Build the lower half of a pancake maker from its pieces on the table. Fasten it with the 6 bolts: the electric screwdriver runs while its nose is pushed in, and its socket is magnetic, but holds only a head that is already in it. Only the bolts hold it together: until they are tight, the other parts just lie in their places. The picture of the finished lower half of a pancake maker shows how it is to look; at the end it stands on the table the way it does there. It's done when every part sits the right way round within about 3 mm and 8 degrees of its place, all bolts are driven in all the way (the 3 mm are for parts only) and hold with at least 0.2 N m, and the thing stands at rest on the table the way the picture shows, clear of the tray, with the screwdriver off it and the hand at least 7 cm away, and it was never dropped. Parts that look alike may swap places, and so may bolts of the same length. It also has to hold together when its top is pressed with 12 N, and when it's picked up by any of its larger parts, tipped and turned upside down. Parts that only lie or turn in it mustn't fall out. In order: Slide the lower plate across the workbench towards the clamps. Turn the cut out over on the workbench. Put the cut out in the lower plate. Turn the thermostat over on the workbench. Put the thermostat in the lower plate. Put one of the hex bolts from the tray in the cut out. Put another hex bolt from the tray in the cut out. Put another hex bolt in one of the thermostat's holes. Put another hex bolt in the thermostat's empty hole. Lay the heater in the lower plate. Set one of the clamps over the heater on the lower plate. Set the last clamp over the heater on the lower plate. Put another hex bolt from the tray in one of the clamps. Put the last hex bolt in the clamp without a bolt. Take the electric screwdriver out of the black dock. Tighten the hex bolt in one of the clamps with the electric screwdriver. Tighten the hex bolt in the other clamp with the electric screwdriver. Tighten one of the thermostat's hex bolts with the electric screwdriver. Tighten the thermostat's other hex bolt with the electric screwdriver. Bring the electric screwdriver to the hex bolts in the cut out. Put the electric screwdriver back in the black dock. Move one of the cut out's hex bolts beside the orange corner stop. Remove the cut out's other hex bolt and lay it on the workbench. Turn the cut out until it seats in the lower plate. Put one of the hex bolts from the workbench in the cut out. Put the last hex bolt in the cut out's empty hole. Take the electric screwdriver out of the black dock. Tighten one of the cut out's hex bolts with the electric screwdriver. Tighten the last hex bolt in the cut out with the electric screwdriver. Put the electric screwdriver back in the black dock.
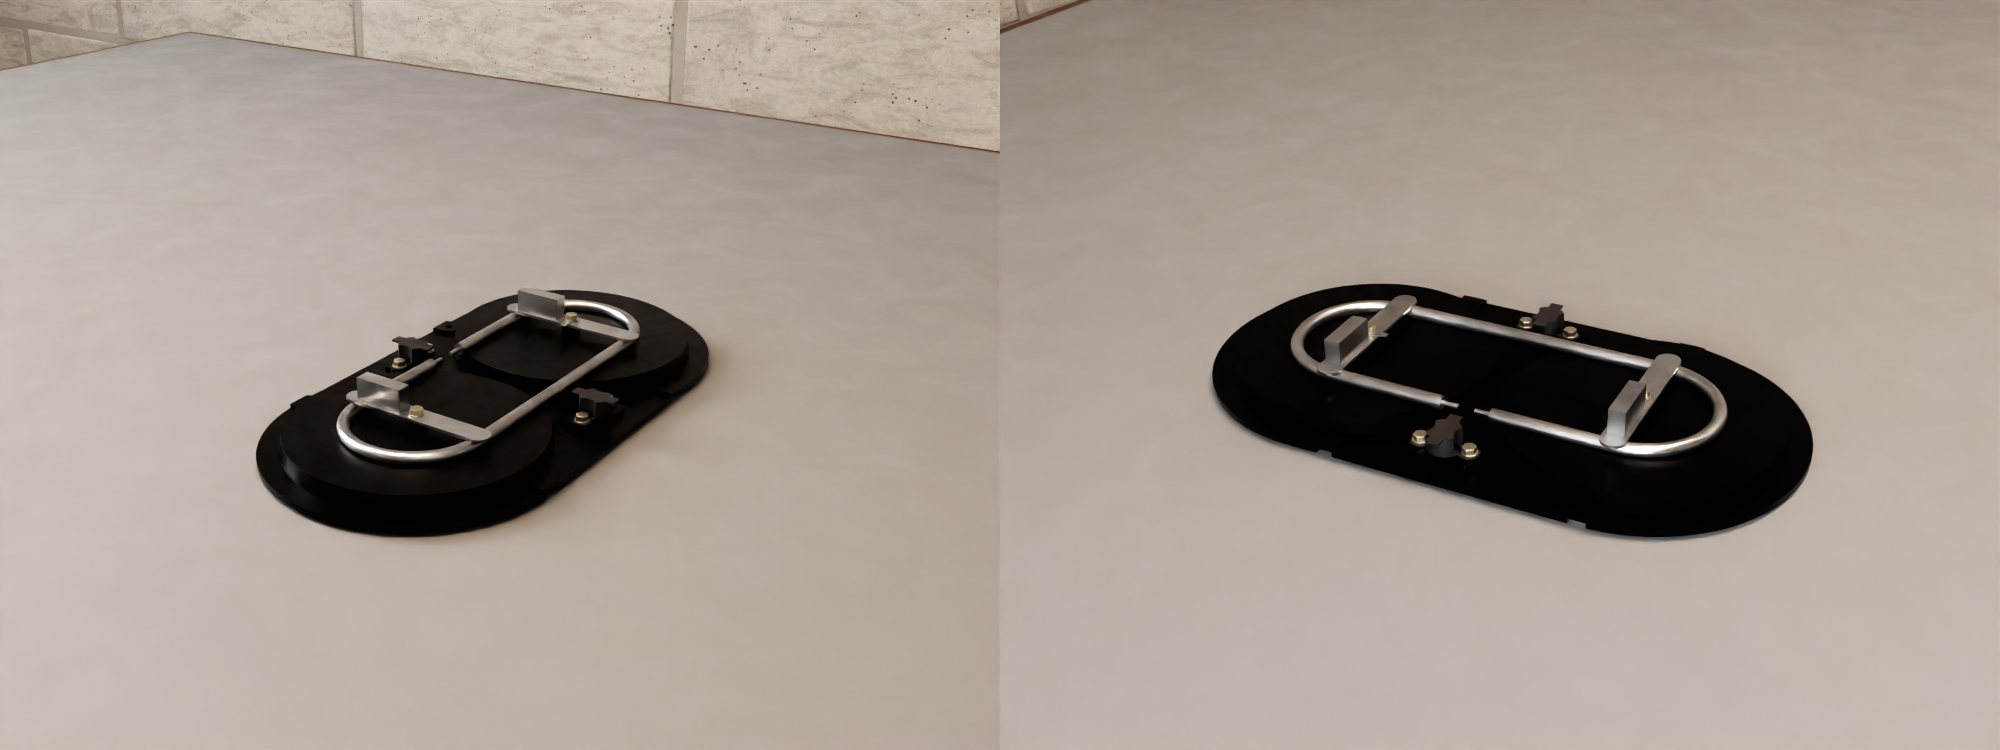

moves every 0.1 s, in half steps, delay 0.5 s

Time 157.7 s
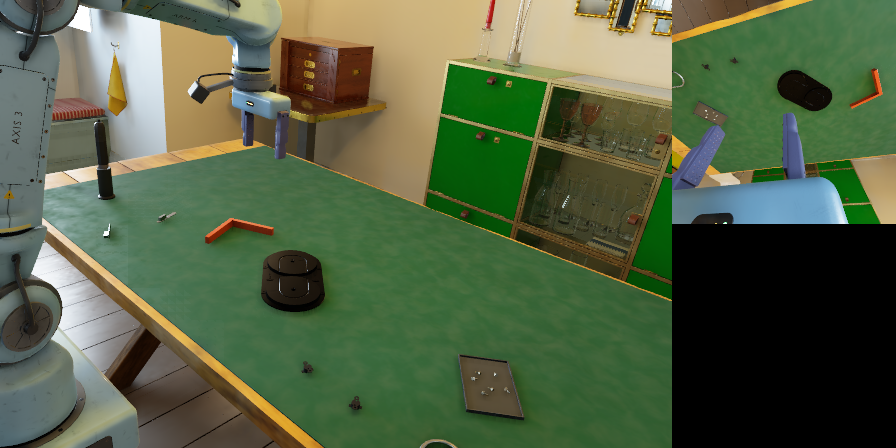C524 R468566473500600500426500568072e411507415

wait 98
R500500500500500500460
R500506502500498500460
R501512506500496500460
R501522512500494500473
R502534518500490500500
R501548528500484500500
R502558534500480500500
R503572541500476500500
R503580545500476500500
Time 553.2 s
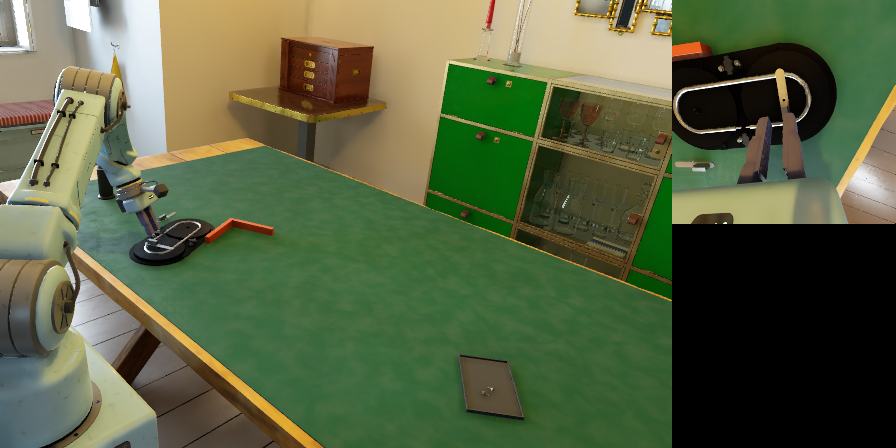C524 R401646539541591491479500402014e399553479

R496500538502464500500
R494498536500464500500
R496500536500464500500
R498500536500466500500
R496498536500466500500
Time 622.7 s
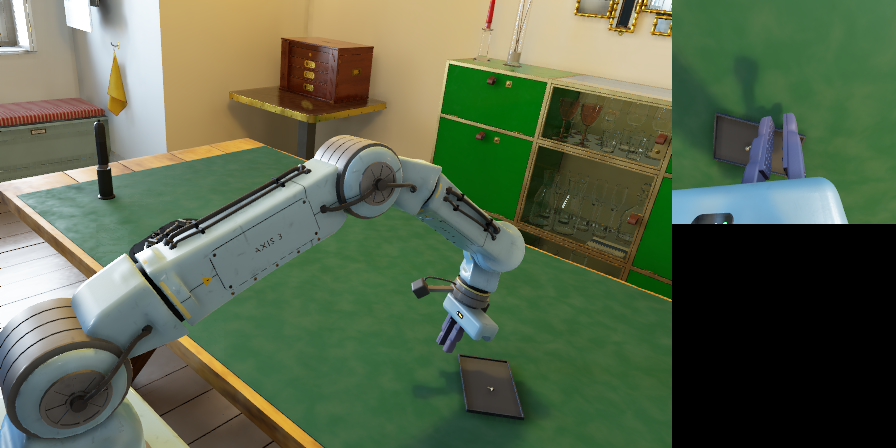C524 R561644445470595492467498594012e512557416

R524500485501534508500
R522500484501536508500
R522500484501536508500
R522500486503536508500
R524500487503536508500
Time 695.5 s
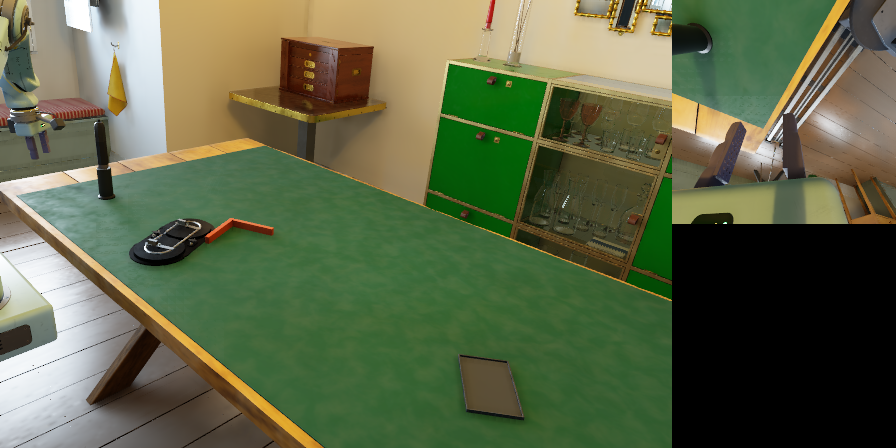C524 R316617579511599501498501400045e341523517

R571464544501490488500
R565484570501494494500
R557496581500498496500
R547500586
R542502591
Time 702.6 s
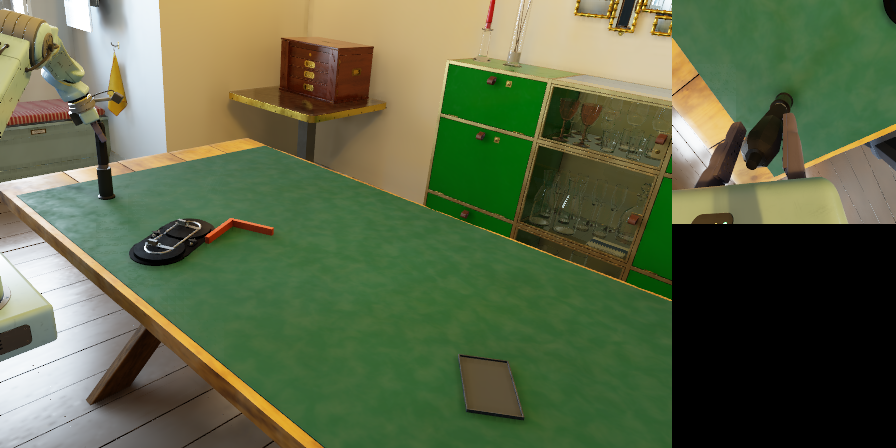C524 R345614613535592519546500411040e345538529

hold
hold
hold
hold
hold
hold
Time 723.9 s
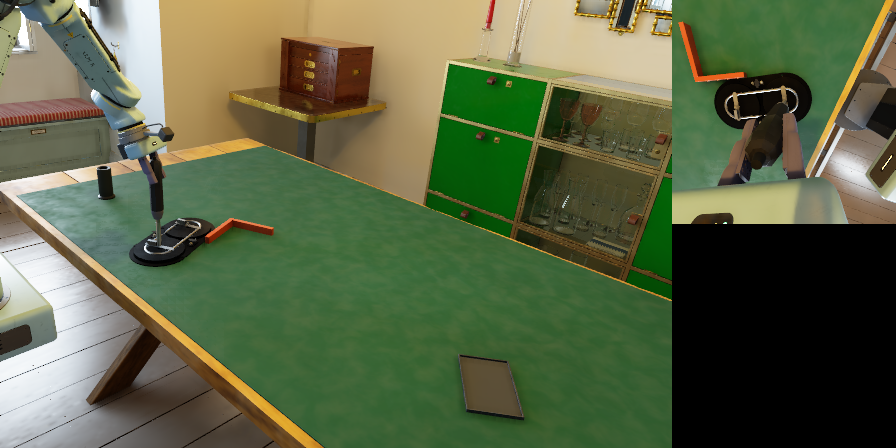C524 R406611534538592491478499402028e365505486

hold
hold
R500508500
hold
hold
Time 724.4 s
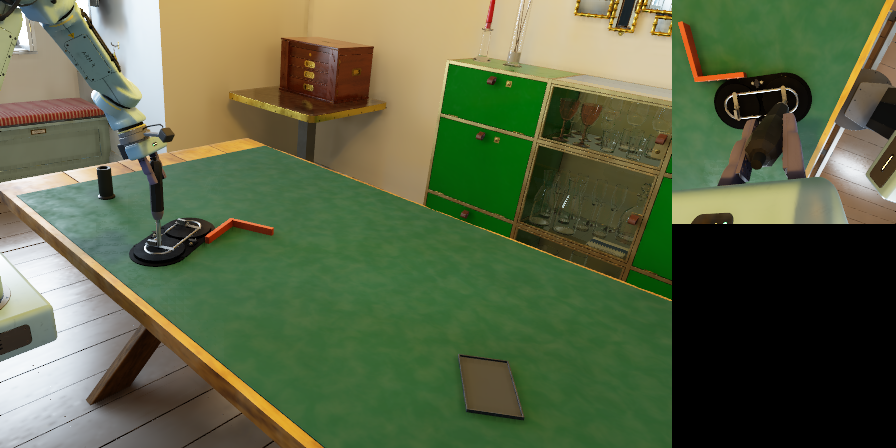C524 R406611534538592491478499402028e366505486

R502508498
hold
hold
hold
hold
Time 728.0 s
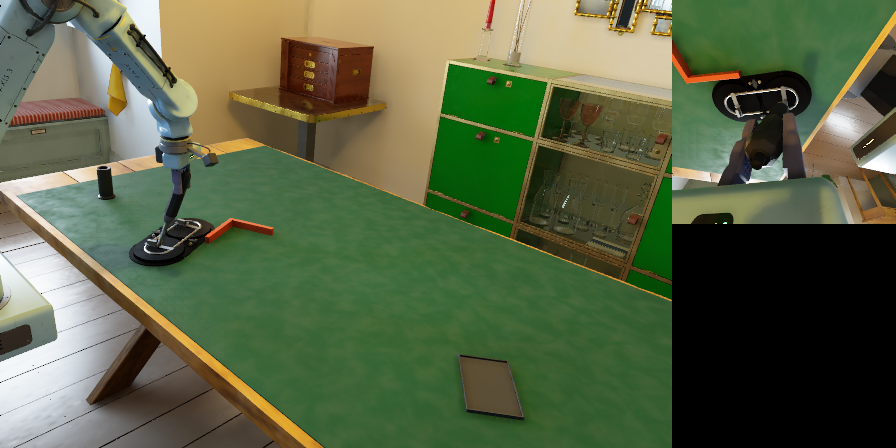C524 R421614529501600503478503402028e387509476

R500488502
hold
hold
hold
hold
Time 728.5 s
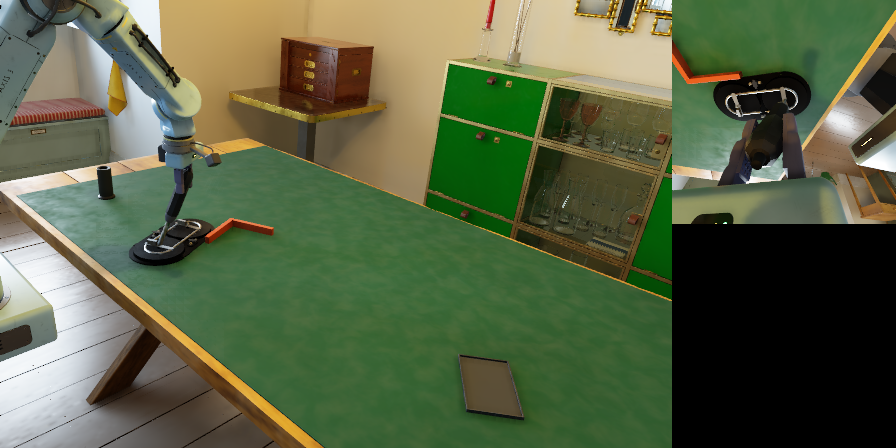C524 R422613529501600502478502402028e387509476

hold
hold
hold
hold
hold
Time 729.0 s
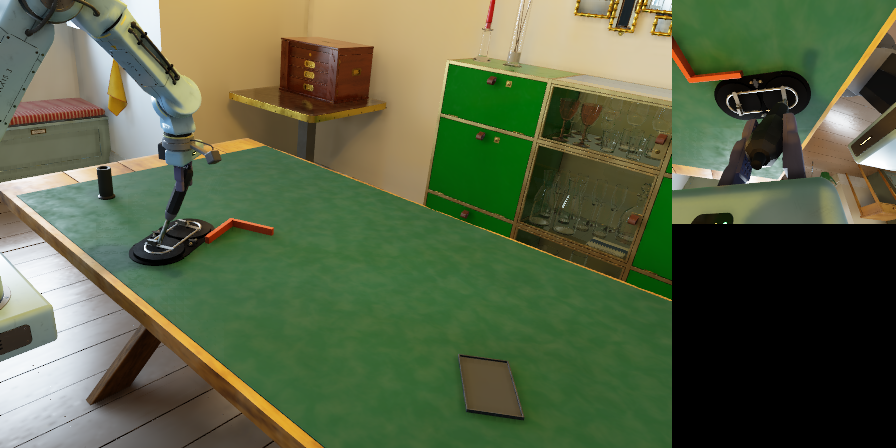C524 R422612529501600502478502402028e387509475

hold
hold
hold
hold
hold
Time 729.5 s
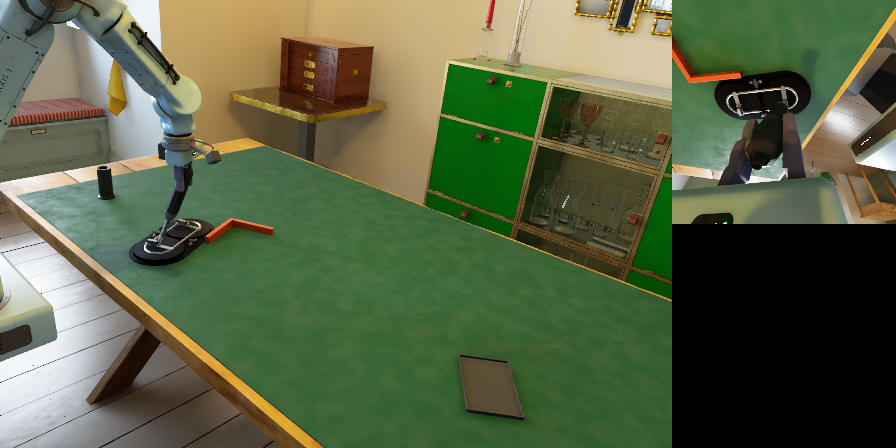C524 R422612529501600502478502402028e387509475

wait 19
R500494500
R500490500500500500500
R497484508500500498500
R492478521499500494500
R488478537495500487500
R486482555494500481500
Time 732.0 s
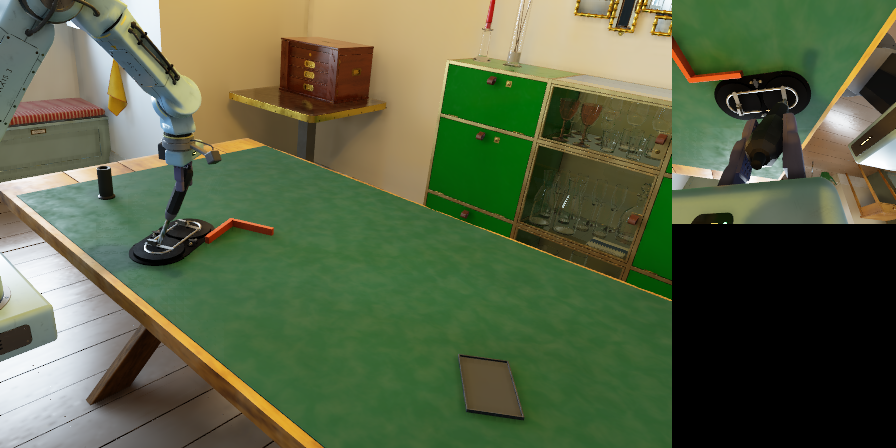C524 R422612529501600502478502402028e387509475

R480486568495500477500
R475488576493500477500
R475490578493500475500
R475492576495500475500
R477494564496500479500
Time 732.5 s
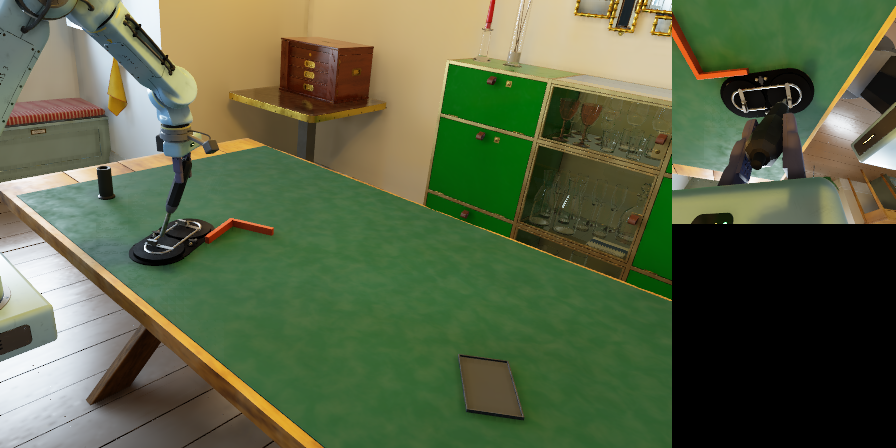C524 R421608533506600500478502402028e383508478

R482498552496500483500
R488502537497500488500
R494506517499500494500
R497508506
hold
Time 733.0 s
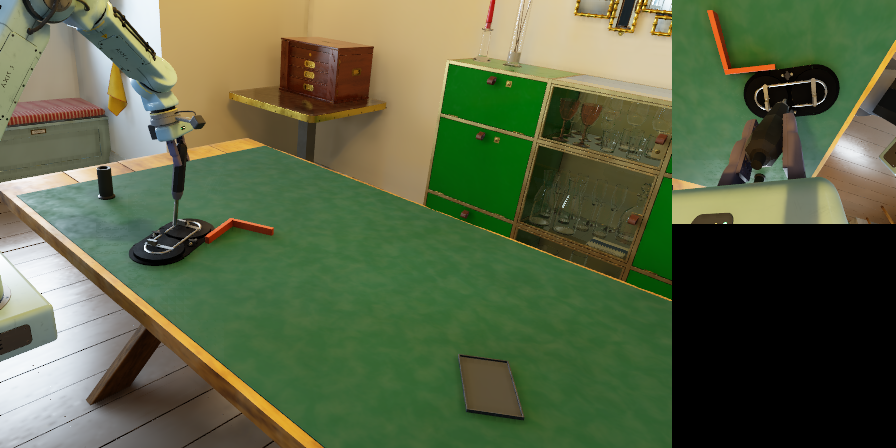C524 R415605553528596494478500402028e375511493

hold
hold
hold
hold
hold
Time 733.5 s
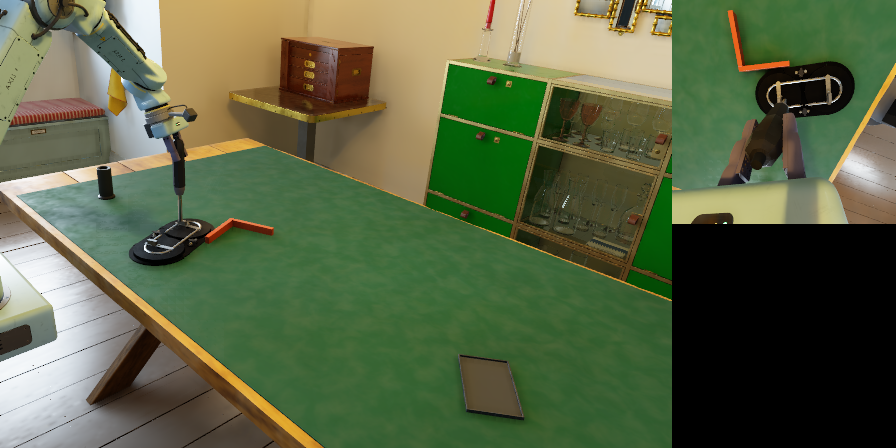C524 R412607562537592491478500403028e372515500

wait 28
R498498502
R497496508
R496496516
R495498524
R495498528500500498500
R495498528
R495502524
R496508514500498500500
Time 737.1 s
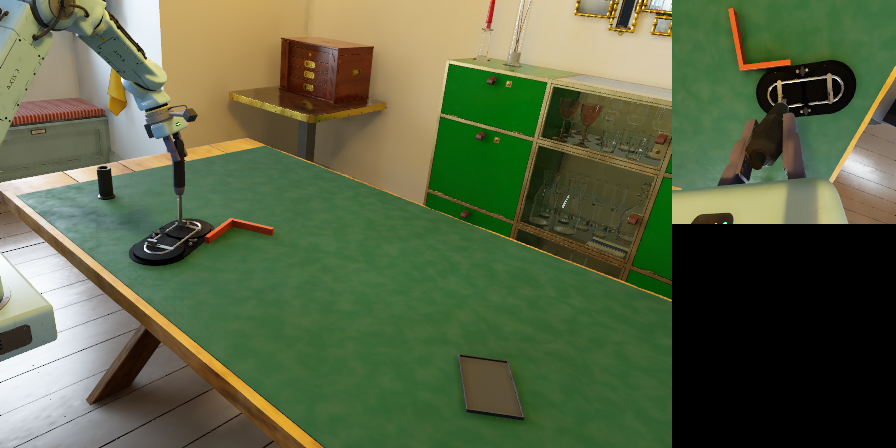C524 R411606563537592492478500402028e372516501

R498512504
R498512498500500500500
R500508496
R500502496
R498498496
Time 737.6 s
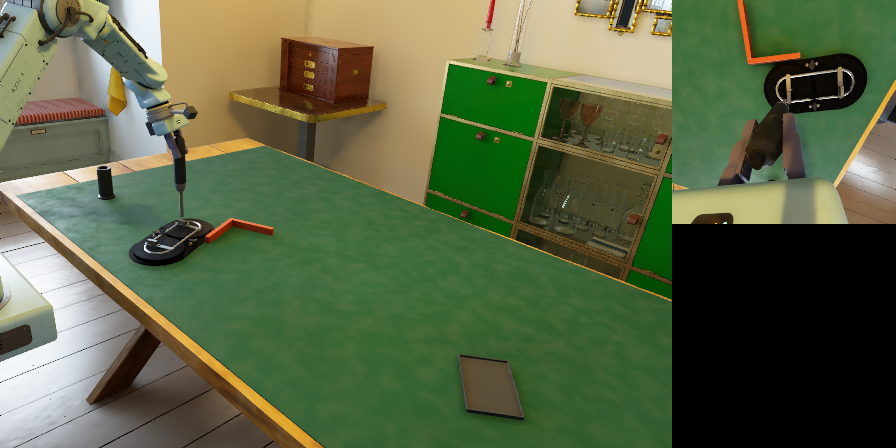C524 R410607570538592492478500402028e372519506

R498498496
R498498496
hold
hold
hold
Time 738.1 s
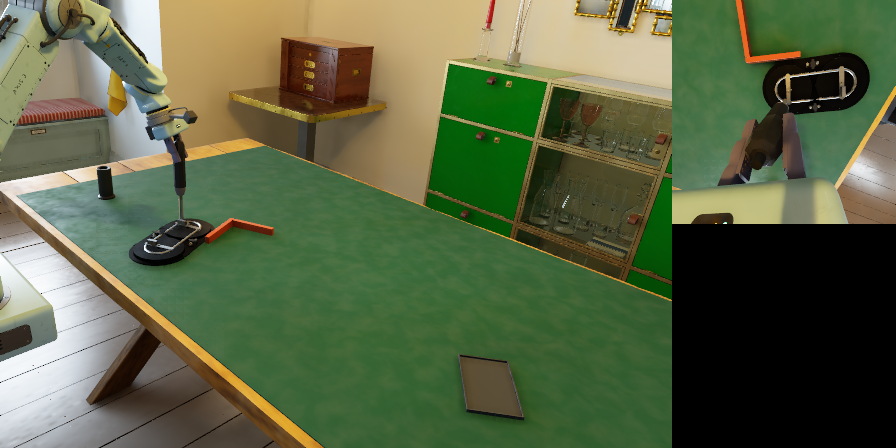C524 R410609569538592492478500402028e372519506

hold
hold
hold
R500496502
R502492504
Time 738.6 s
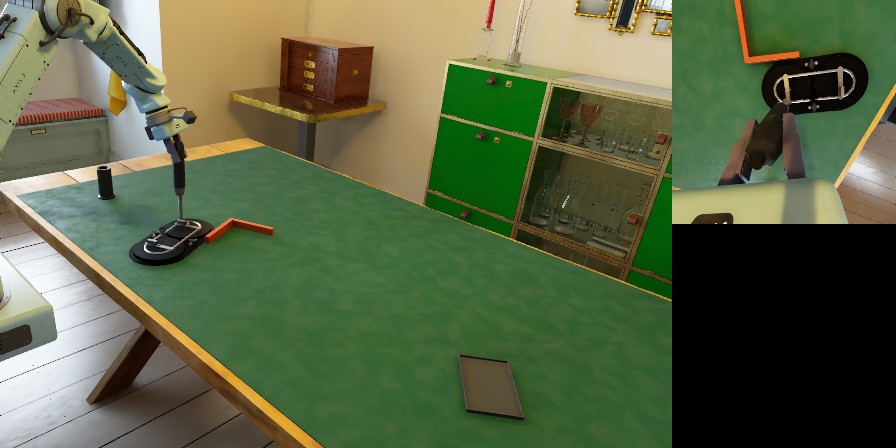C524 R410609568538592492478500402028e372519506

R500486502
R500482498
R501486488
R504492480
R505496474
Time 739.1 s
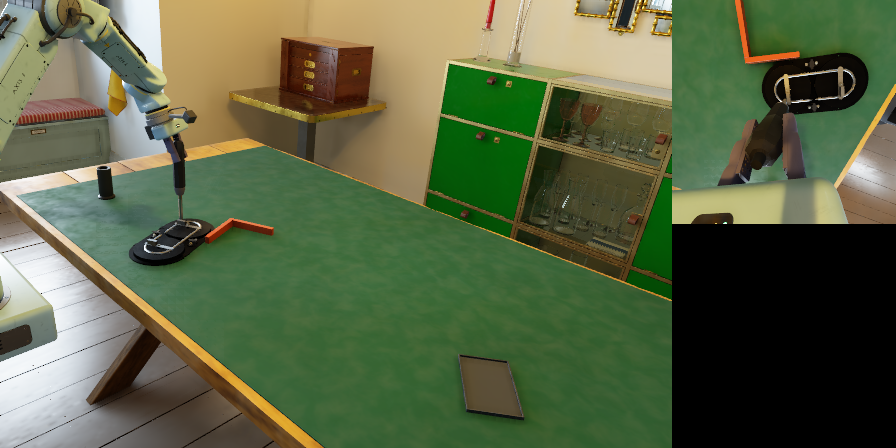C524 R410609569538592492478500402028e372519506

R505500476
R504500480
R504498486
R501498492
hold
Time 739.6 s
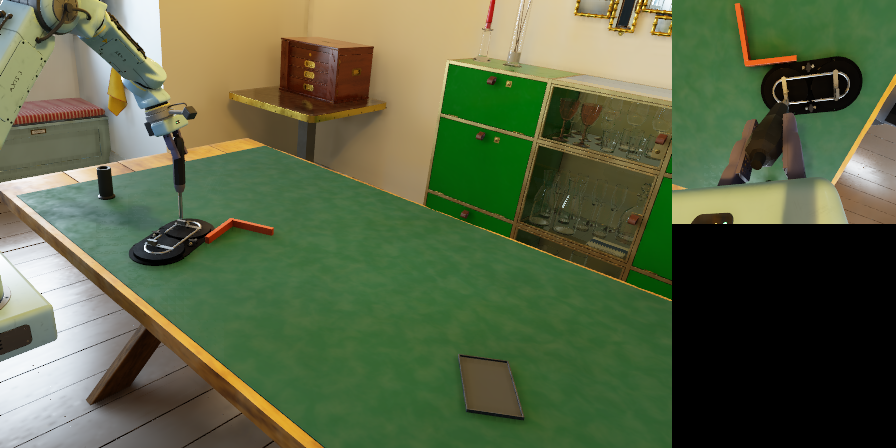C524 R411606566538592492478500402028e371517504

hold
hold
hold
hold
hold
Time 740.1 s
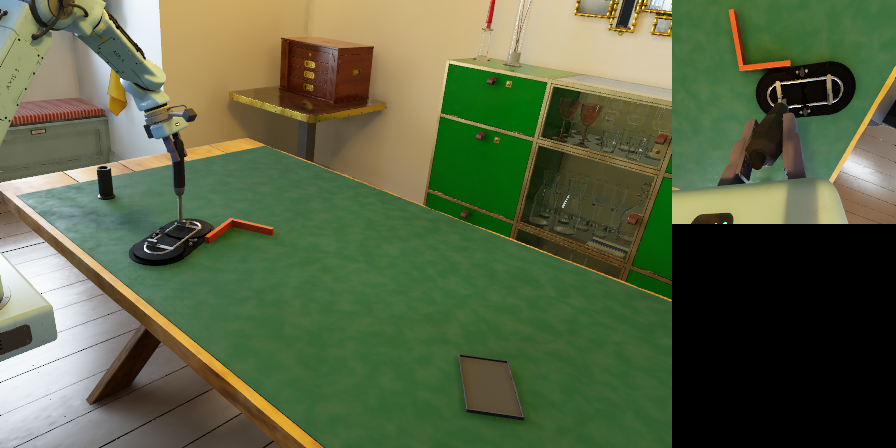C524 R411606562538592492478500402028e371515501

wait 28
R500498504
R499496508
R496496516
R495496524
R495498530
R495500528
R496504520
R499510510
R500512502
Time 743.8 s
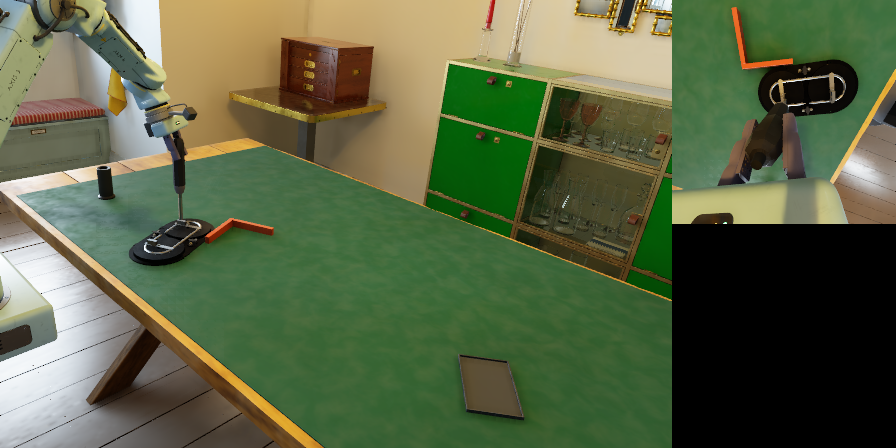C524 R411606564538592491478500402028e372516502

R498512498
R498506496
R499500494
hold
R498498496
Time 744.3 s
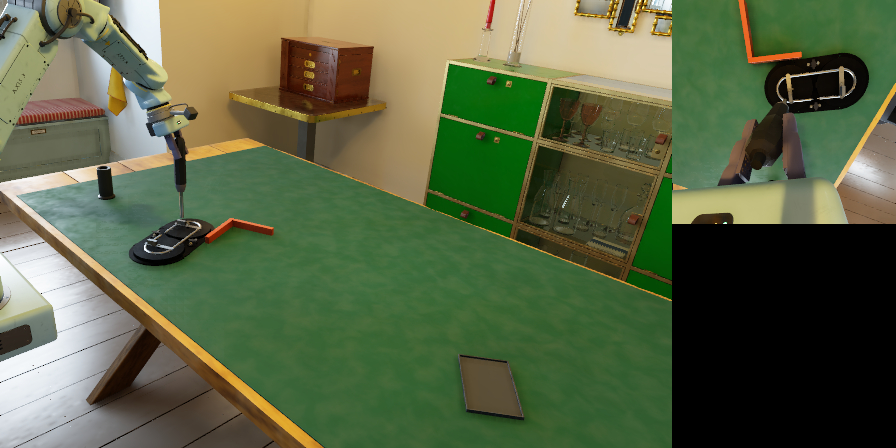C524 R410608570538592492478500402028e372519506

hold
hold
hold
hold
hold
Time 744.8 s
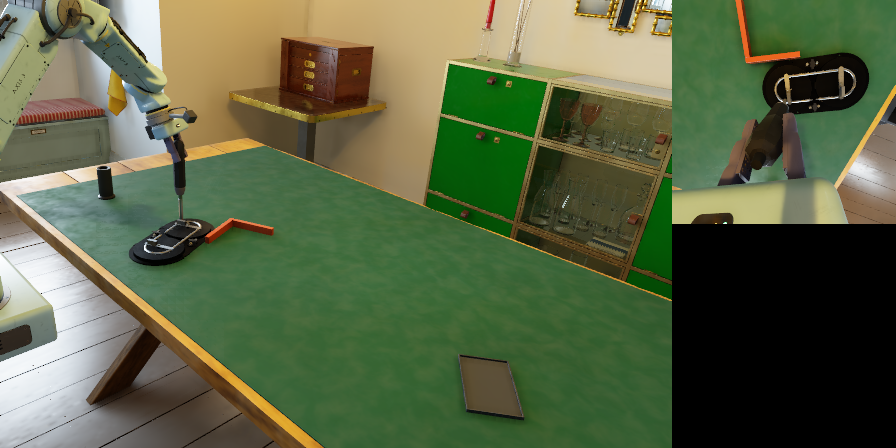C524 R410609569538592492478500402028e372519506

hold
R500496502
R502494504
R500488504
R500482500
R501484490
R504490480
R505496476
R503498474
R502500478
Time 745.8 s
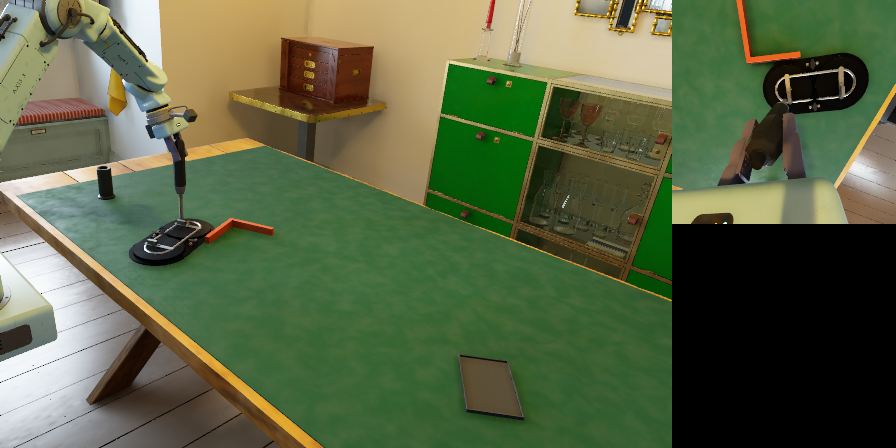C524 R410608569538592491478500402028e372519506

R504498482
R503498488
hold
hold
hold
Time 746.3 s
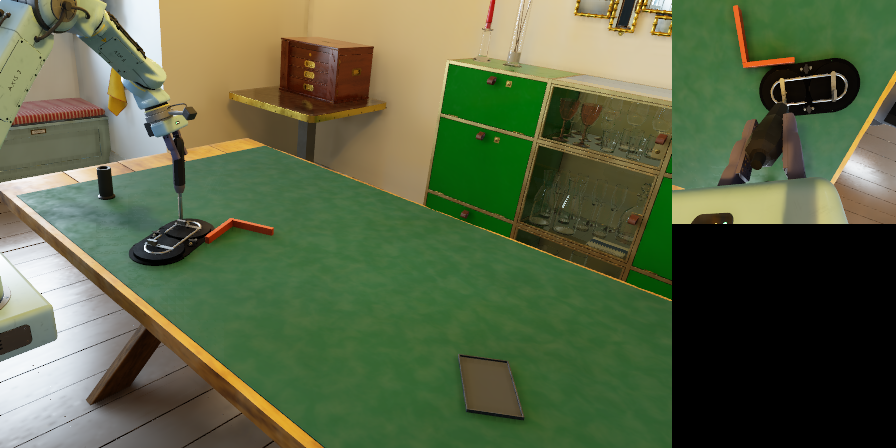C524 R411606564538592492478500402028e371516501

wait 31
R502500502
R506500505
R509500505
R511500507
R513502508
R511502507
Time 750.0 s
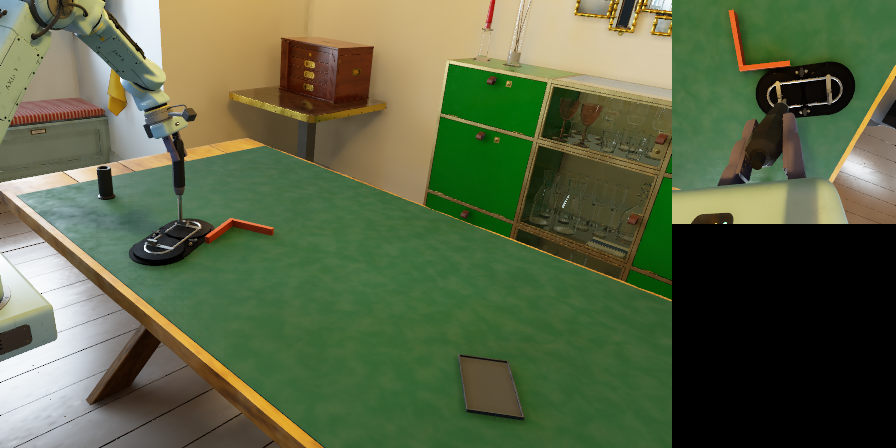C524 R411606562538592492478500402028e371515500

R509502505
R506504503
hold
hold
hold
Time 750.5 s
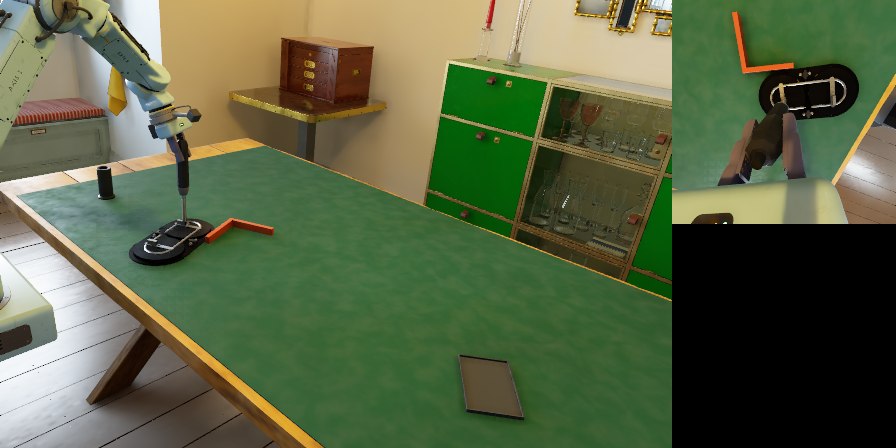C524 R414607564538592491478500402028e373517502

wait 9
R500500502
R500504502
hold
R498502500
R498502500
R498504500
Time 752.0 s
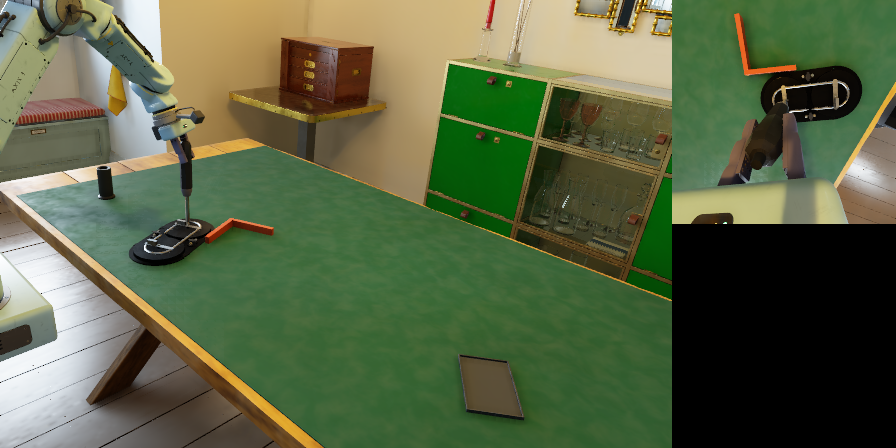C524 R415608564538592492478500402028e374517503

R500504500500500502500
R500502500
hold
hold
hold
